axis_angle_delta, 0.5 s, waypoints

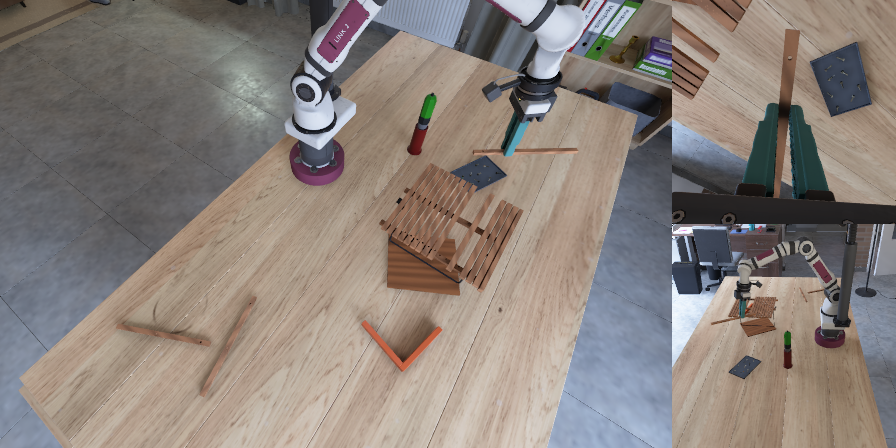R 454 133 232, 16 2 -99, -54 84 -7, 10. Camera 410 -489 725, -28 41 -87, 82 57 0

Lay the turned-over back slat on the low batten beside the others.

position: 1.1 -14.5 -0.9; rotation: -0.26 0.16 0.95 33.9; gripper: 0.7
